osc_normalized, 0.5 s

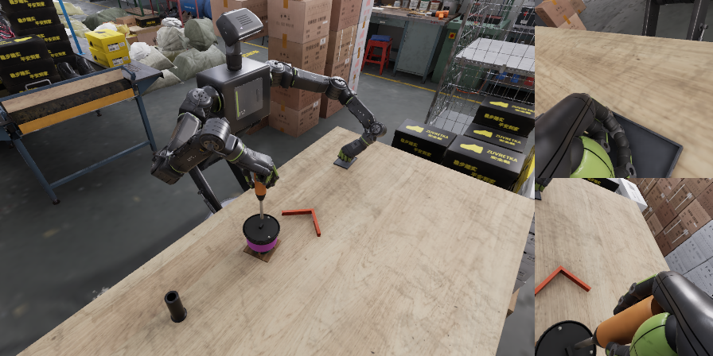R 486 -343 312, 0 4 -100, 64 77 3, 28, tips 15 24 124, 24 67 125, 6 67 125, -10 43 56, -21 41 51. L 431 328 5, -18 10 -98, 51 86 0, 0, tips 17 -39 106, 19 -51 108, 6 -45 64, -10 -42 58, -22 -42 52. Base. Camera 950 -818 884, -52 57 -64, 74 67 -1

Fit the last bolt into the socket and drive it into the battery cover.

[0.000, 0.000, 0.000, 0.000, 0.000, 0.000, 0.73, 0.000, 0.000, 0.000, 0.000, 0.000, 0.000, 0.000, 0.000, 0.000, 0.000, 0.000, 0.000, 0.000, 0.000, 0.000, -0.004, 0.000, -0.009, 0.000, 0.000, 0.000, 1.00, 0.001, 0.007, 0.007, 0.001, -0.008, 0.006, 0.000, 0.000, 0.000, 0.000, 0.000, 0.000, 0.000, 0.000, 0.000, 0.000, 0.000, 0.000]
